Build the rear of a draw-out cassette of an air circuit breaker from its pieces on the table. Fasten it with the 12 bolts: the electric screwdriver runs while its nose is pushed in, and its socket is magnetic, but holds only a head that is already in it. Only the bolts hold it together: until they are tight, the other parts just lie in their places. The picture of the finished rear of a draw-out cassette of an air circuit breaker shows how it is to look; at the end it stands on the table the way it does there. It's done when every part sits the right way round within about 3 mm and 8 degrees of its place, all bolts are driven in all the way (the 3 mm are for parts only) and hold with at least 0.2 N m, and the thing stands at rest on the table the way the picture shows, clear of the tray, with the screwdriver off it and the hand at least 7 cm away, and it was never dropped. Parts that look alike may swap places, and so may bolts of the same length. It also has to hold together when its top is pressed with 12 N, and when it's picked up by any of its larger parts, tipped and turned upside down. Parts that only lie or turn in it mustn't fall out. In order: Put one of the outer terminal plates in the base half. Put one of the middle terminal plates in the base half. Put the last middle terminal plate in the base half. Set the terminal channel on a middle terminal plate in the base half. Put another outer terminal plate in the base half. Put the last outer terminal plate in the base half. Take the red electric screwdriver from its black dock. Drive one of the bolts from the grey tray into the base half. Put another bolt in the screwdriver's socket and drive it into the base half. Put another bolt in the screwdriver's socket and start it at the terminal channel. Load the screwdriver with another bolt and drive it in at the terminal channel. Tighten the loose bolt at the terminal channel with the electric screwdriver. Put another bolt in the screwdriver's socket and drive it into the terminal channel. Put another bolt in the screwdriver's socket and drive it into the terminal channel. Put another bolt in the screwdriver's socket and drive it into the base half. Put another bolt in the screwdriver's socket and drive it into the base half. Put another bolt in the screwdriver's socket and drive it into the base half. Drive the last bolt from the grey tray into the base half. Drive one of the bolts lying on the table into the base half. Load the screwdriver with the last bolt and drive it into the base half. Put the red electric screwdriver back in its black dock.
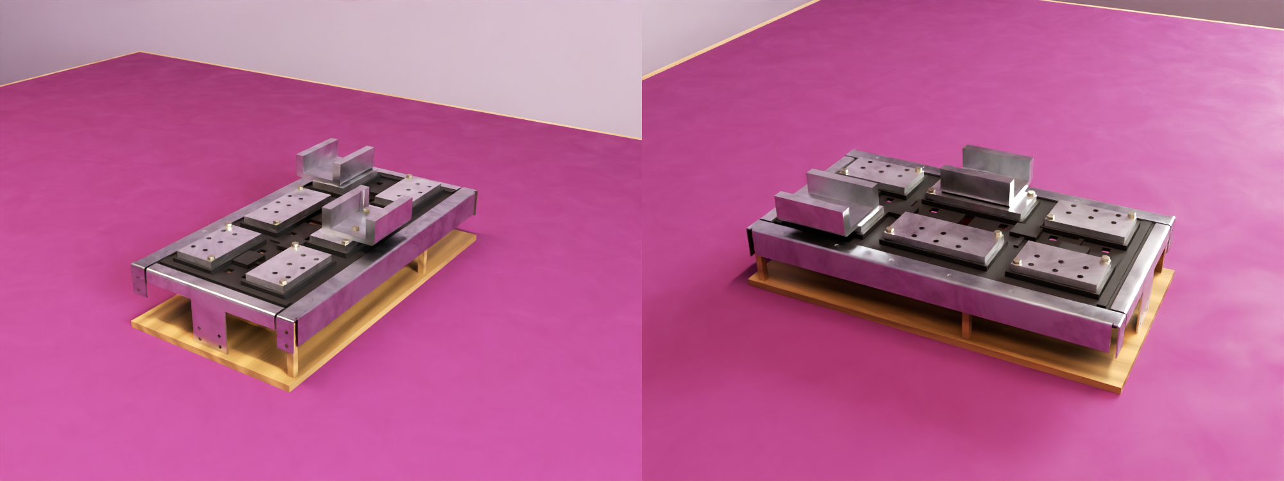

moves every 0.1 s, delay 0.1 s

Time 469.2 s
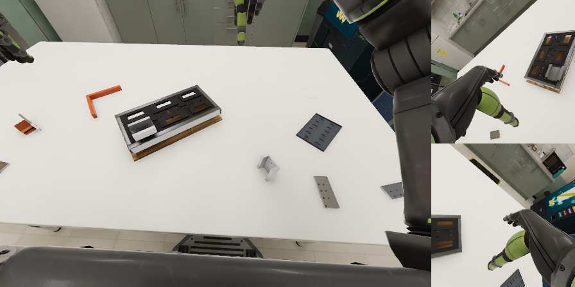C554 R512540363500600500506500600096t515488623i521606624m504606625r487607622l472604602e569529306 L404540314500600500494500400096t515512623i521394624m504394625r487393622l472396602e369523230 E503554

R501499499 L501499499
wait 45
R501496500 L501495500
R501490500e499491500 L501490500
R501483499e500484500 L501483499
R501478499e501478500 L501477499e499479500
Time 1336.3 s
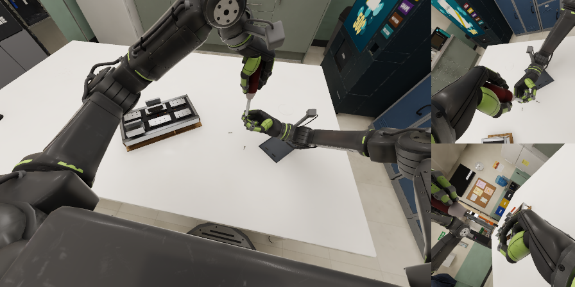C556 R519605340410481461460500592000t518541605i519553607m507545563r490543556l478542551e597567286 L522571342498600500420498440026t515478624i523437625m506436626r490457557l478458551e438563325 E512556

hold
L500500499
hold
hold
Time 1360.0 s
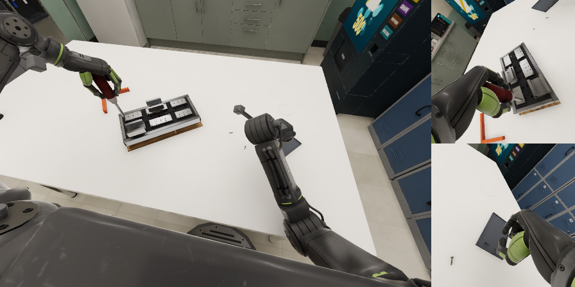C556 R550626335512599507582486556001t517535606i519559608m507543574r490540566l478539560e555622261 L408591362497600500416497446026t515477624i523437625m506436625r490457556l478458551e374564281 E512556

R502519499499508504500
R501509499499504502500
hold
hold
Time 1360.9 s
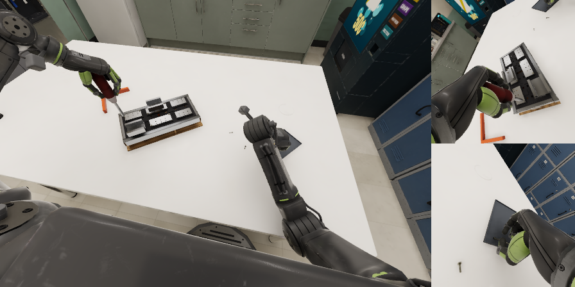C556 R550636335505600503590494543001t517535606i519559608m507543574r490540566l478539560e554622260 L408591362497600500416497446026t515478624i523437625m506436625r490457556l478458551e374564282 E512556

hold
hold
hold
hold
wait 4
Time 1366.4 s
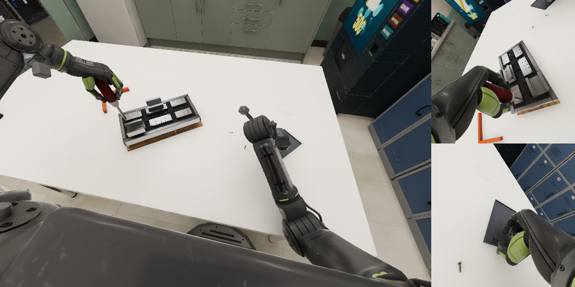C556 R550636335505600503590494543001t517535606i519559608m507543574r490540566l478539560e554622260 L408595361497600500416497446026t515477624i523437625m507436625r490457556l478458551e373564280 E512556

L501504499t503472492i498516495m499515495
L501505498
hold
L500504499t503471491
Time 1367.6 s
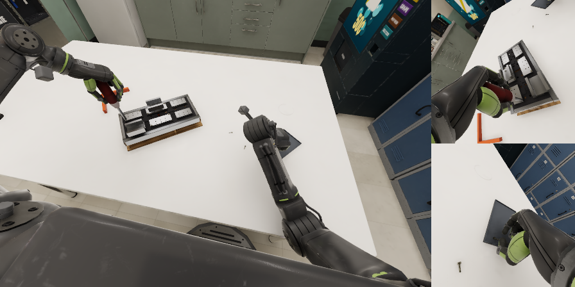C556 R550636336505600503590494543001t517535606i519559608m507543574r490540566l478539560e554622261 L408597362497600501416498446025t515477624i524438625m506437626r490457556l478458551e373565280 E512556

hold
hold
hold
hold
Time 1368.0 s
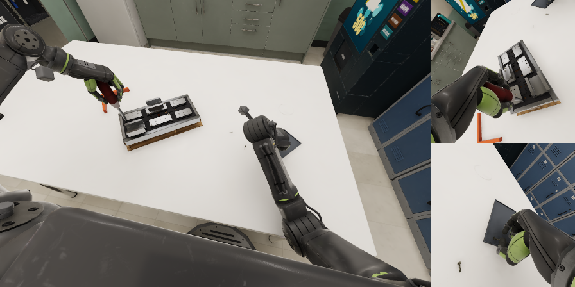C556 R550636336505600503590494543001t517535606i519559608m507543574r490540566l478539560e554622261 L408597362497600501416498446025t515477624i524438625m506437626r490457556l478458551e373565280 E512556

hold
Le503510501
hold
L500505498
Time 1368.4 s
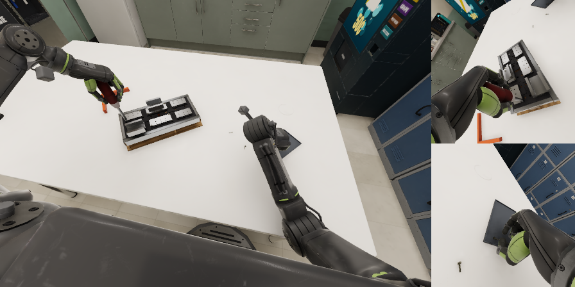C556 R550636336505600503590494543001t517535606i519559608m507543574r490540566l478539560e554622261 L408597362497600501416498446025t515477624i524438625m506437626r490457556l478458551e373566280 E512556

L500505499
Li497515494
hold
hold
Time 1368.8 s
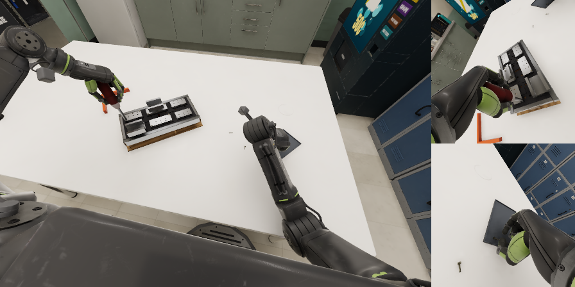C556 R550636336505600503590494543001t517535606i519559608m507543574r490540566l478539560e554622261 L408598362497600501416498446025t515477624i524438625m506437626r490457556l478458551e374567281 E512556

hold
L501505498
hold
hold
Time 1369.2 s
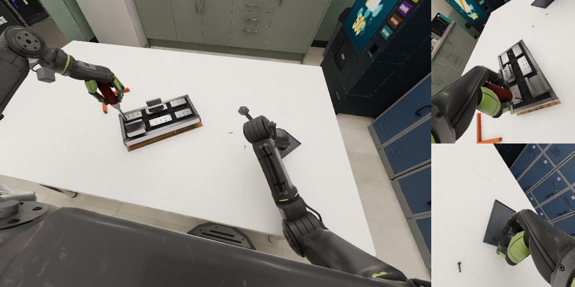C556 R550636336505600503590494543001t517535606i519559608m507543574r490540566l478539560e554622261 L408598362497600501416498446025t515477624i524438625m506437626r490457556l478458551e374567280 E512556

hold
hold
L500505499
hold
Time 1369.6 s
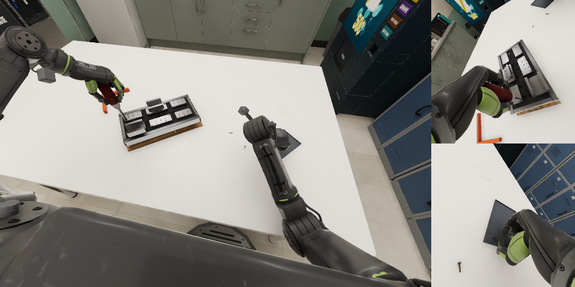C556 R550636336505600503590494543001t517535606i519559608m507543574r490540566l478539560e554622261 L408598362497600501416498446025t515477624i524438625m506437626r490457556l478458551e374567280 E512556

R500500500
R499503501
R497506502
R496509503e503500502 L501505498
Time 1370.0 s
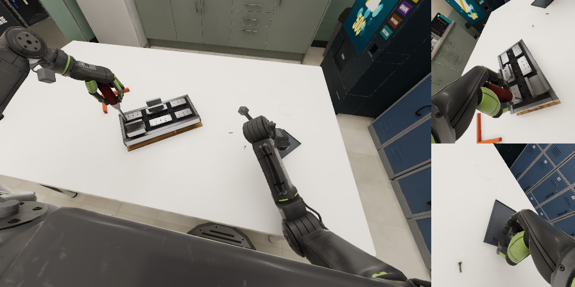C556 R550637336505600503590494543001t517535606i519559608m507543574r490540566l478539560e554622261 L408598362497600501416498446025t515477624i524438625m506437626r490457556l478458551e374567280 E512556

R496509504500499499500
R499508502
R501505501 L500505499
R504503500e507499501
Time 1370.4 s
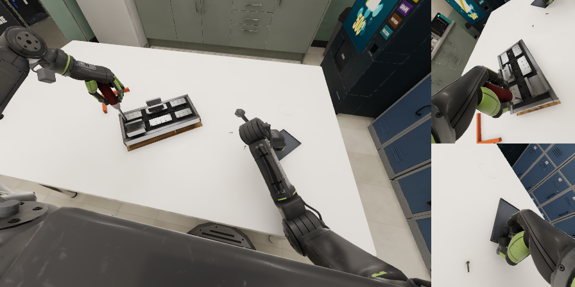C556 R548640337506600503590493544001t517535606i519559608m507543574r490540566l478539560e554622261 L408598362497600501416498446025t515477624i524438625m506437626r490457556l478458551e374567280 E512556

R505501501 Lm499514494
R505501502
R505500502
R505500501t501499501 Lm500514494
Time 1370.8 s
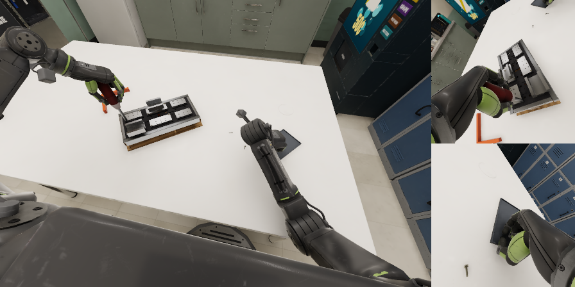C556 R550641338506600503590493544001t517535606i519559608m507543574r490540566l478539560e556622262 L408598362497600501416498446025t515477624i524438625m506437626r490457556l478458551e374568281 E512556

R505499501
R504496500
R503493500501504501500t500499500i500501500 L501505498
R501492498500512502500 L501505497t494472491
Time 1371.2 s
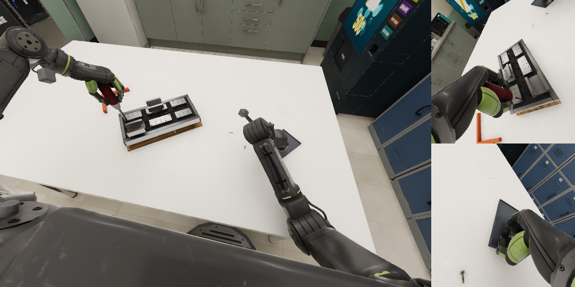C556 R551641339506600503590493544002t518534607i519559608m507543574r490540566l478539560e557621262 L408598362497600501416498446024t522477624i524437625m506438626r490457556l478458551e374567280 E512556

R500492496500520503500e465498506 Lt491472491m500512494
R499493495500521502500e453498502
R499498495499513501500 L500506498
Lt494472491
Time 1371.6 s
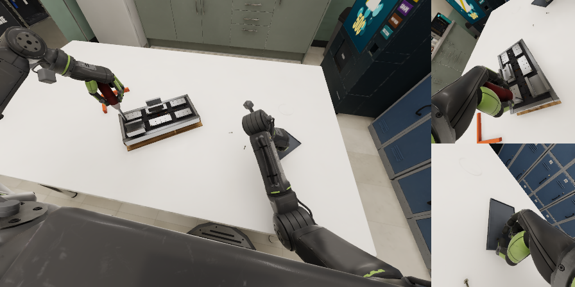C556 R551638337503600502598497521003t518534606i519560608m507543574r490540566l478539560e545620264 L408598362497600501416498446024t520477624i524438625m507437626r490457556l478458551e373567280 E512556

L501505498t493473491
R501499499
Li497515495
Lt493472491
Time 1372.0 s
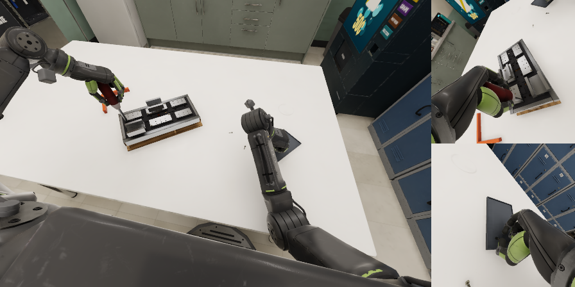C556 R551638337503600502598497517003t518534606i519560608m507543574r490540566l478539560e544620264 L408598362497600501416498446024t519477624i524438625m507437626r490457556l478458551e374567280 E512556

hold
Lt493472491
hold
Lt493472491
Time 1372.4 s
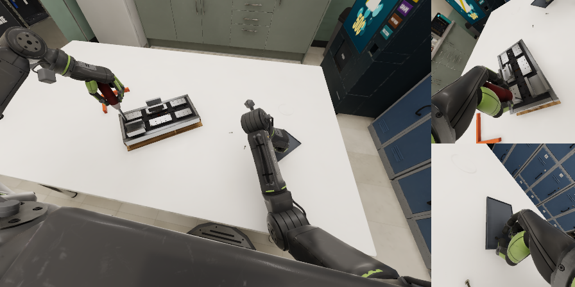C556 R551638337503600502598497518003t518534606i519560608m507543574r490540566l478539560e544620264 L408598362497600501416498446025t518477624i523438625m507437626r490457556l478458551e374567280 E512556

hold
Lt492472491
hold
hold
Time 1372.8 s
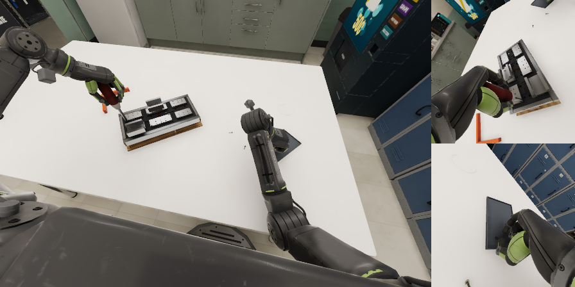C556 R551638337503600502598497518003t518534606i519560608m507543574r490540566l478539560e544620264 L408598362497600501416498446025t518477624i523438625m507437626r490457556l478458551e374568280 E512556

Li498514495
hold
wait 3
Lt492472490
hold
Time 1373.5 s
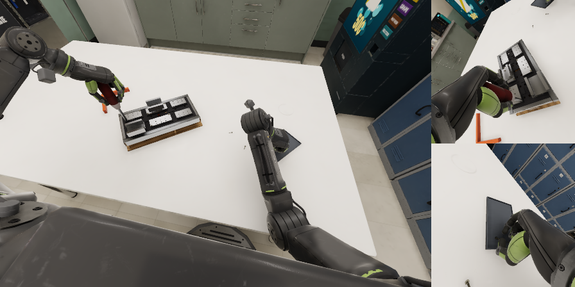C556 R551638337503600502598497518003t518534606i519560608m507543574r490540566l478539560e544620264 L408598362497600500416498446025t517477624i523438625m507436626r490457556l478458551e374568281 E512556

hold
hold
Lt493472491
hold
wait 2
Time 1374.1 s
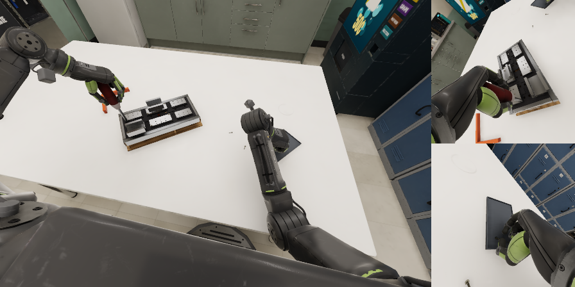C556 R551638337503600502598497518003t518534606i519560608m507543574r490540566l478539560e544620264 L408598362497600500416498446025t516477624i523438625m507436626r490457556l478458551e374568281 E512556

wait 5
Li499513496
hold
hold
hold
hold
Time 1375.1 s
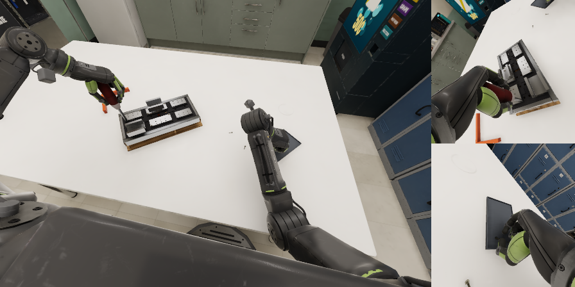C556 R551638337503600502598497518003t518534606i519560608m507543574r490540566l478539560e544620264 L408598362497600500416498446025t515477624i525439625m507436626r490457556l478458551e374568281 E512556

R500499500500499500500
R500498500500497500500t500499500i500501500
R501496500500490500500e511502498
R502493500499481500500e528503497
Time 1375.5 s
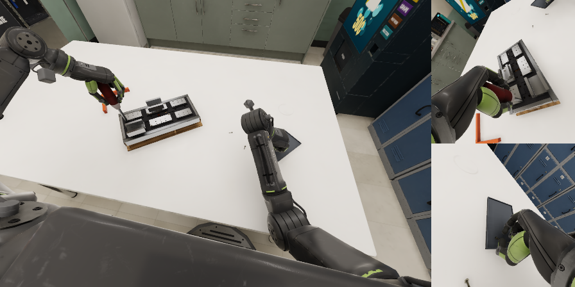C556 R551638337503600502598497520003t518534606i519560608m507543574r490540566l478539560e544620264 L408598362497600500416498446025t515477624i525439625m507436626r490457556l478458551e374568281 E512556

R503492500499470501500e542503495
R504491500498460502500
R503493499498454502500e544503484
R503496500499453502500e549498484 Lt495472491
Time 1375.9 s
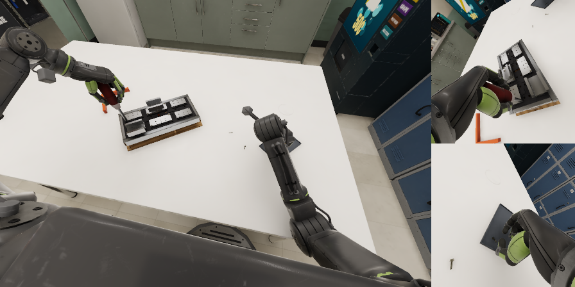C556 R552634337501600500576499565004t518533606i519561608m507543574r490540566l478539560e559622261 L408598362497600500416498446025t515478624i525439625m507436626r490457556l478458551e374568281 E512556

R503501500499458502500
R502504500499466502500
R501505500500477501500 L500506499
R501504500501488501500
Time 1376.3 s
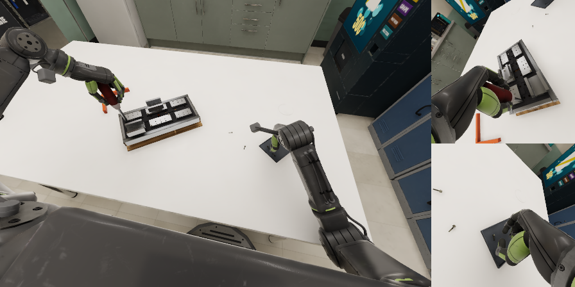C556 R553635337500600499533501594004t518533606i519561608m507543574r490540566l478539560e576621254 L408598362497600500416498446025t515478624i525439625m507436626r490457556l478458551e373568281 E512556

hold
hold
Lt496472491
hold
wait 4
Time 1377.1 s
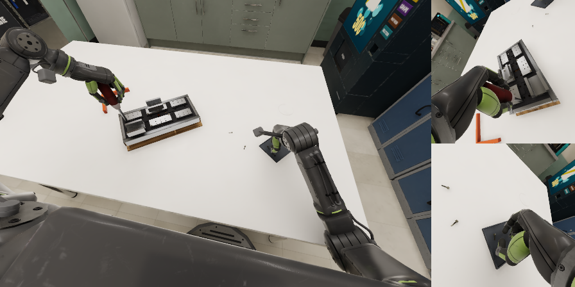C556 R553636337500600500523500597004t518533606i519561608m507543574r490540566l478539560e579621252 L408598362497600501416498446025t515478624i525439625m507436626r490457556l478458551e373568281 E512556

hold
hold
hold
Lt497472491
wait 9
Lt498471491
hold
hold
hold
hold
hold
Li497513495
hold
hold
hold
hold
hold
Lt498471491
hold
hold
R500499500500501500500
R500499500500503500500 Lt499471491
R500498499500510500500
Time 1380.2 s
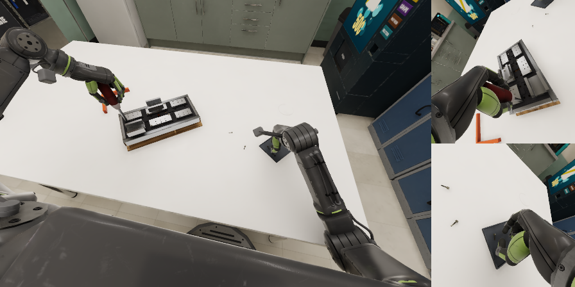C556 R553636337500600500523500597004t518533606i519561608m507543574r490540566l478539560e578621253 L408598362497600501416498446025t515478624i524439625m507436626r490457556l478458551e373568281 E512556

R499496499500519500500e486502508
R497495499500529500500e482500514
R498494499500533500500e486495520
R499496499500522500500e505489519
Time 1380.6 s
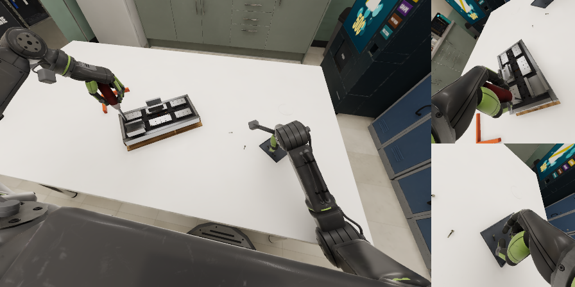C556 R552634337499600500548500588004t518533606i519561608m507543574r490540566l478539560e573621256 L408598362497600501416498446025t516478624i524439625m507436626r490457556l478458551e373568281 E512556

R500498500500508499500e524483516
Re532478514
Re532476514 L500505499
Re530474514
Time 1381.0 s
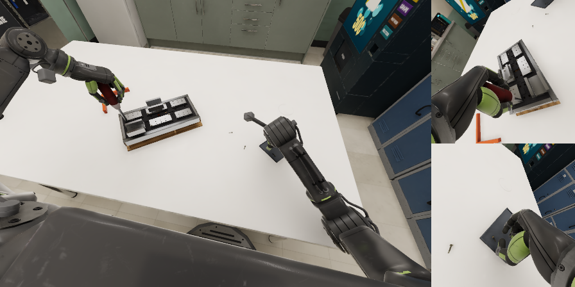C556 R552634337500600501565500576004t518533606i519561608m507543574r490540566l478539560e580615263 L408598362497600501416498446025t516478624i524439625m507436626r490457556l478458551e373568280 E512556

R500499499e527472514
Re525471514
Re522470515
Re519469514
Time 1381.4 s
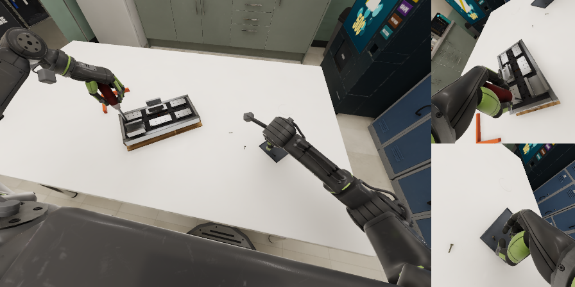C556 R551634337500600501564500576004t518533606i519561608m507543574r490540566l478539560e592603269 L408598362497600501416498446025t516478624i524439625m507436626r490457556l478458551e373568280 E512556

Re516467514
Re514466514
Re512465514
Re509465514
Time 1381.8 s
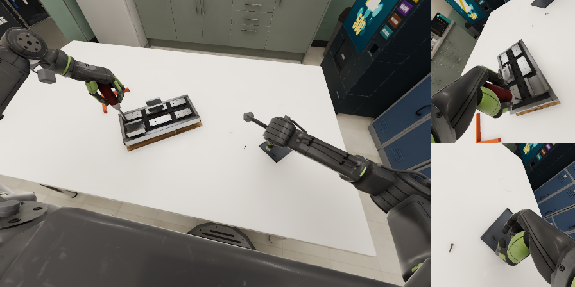C556 R551634337500600501564500577004t518533606i519561608m507543574r490540566l478539560e599589275 L408598362497600500416498446025t516478624i524439625m507436626r490457556l478458551e373568280 E512556

Re506464514
Re503464513
Re500463513
Re498463513
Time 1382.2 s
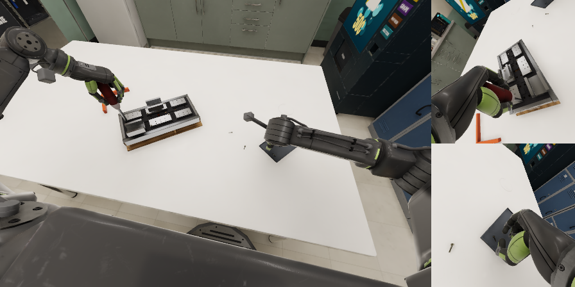C556 R551634337499600501564500577004t518533606i519561608m507543574r490540566l478539560e602574281 L408598362497600500416498446025t516478624i524439625m507436626r490457556l478458551e373568280 E512556

Re495462513
Re492462512
Re488461512
R500499500499501500500e485463512 Le500501499
